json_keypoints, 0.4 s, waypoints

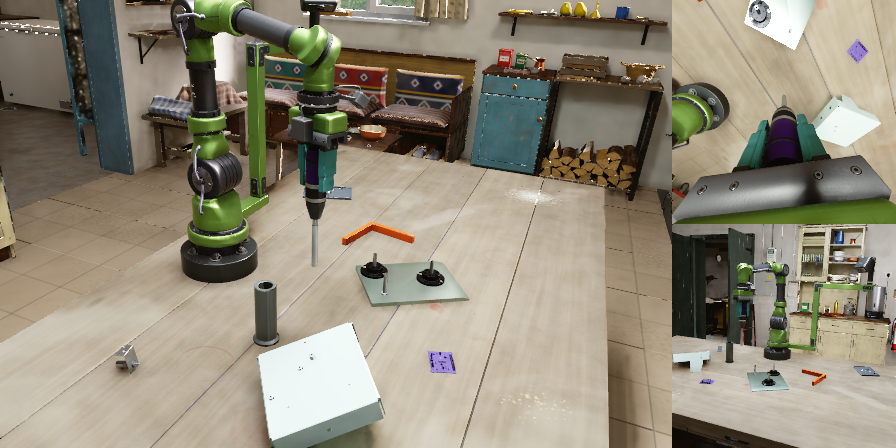R 282 -91 1042, 1 0 -100, 94 -34 1, 37. Camera 668 -895 1361, -36 84 -41, 91 41 4
{"arm": {"points": [280.9, -90.3, 1162.0, 255.1, -81.0, 1041.8, 308.6, -100.6, 1042.3]}}

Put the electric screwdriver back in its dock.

{"arm": {"points": [238.3, -190.9, 1184.3, 220.8, -177.0, 1064.1, 257.7, -206.8, 1064.6]}}
